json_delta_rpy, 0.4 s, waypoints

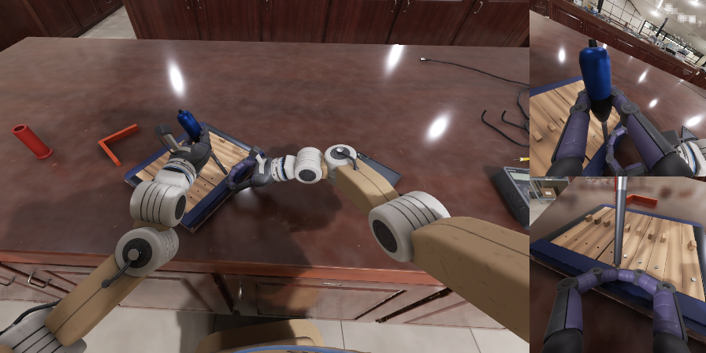R 539 33 31, 31 86 -41, 94 -34 0, 0, tips 0 -6 130, 0 6 130. L 557 65 184, 95 -26 -18, -16 -89 43, 20, tips 0 -8 150, 0 -45 156. Base. Head -8 50. Camera 104 -11 545, 63 -9 -77, -14 -99 0

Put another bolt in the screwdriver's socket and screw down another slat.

{"right": {"position": {"x": 0.1, "y": 0.2, "z": -0.1}, "rotation": {"roll": 0.1, "pitch": 0.0, "yaw": 0.0}, "thumb": {"thumb_x": 0.0, "thumb_y": 1.1, "thumb_z": -0.1}, "index": {"index_x": 0.0, "index_y": -5.5, "index_z": -3.9}}, "left": {"position": {"x": -0.6, "y": -1.4, "z": -3.3}, "rotation": {"roll": 0.1, "pitch": 0.0, "yaw": 0.0}, "grip": 0.04, "thumb": {"thumb_x": 4.0, "thumb_y": -51.0, "thumb_z": -44.5}, "index": {"index_x": -3.0, "index_y": 70.0, "index_z": -17.0}}, "base": {"forward": -0.1, "left": -0.3, "turn_left": 0.0}}
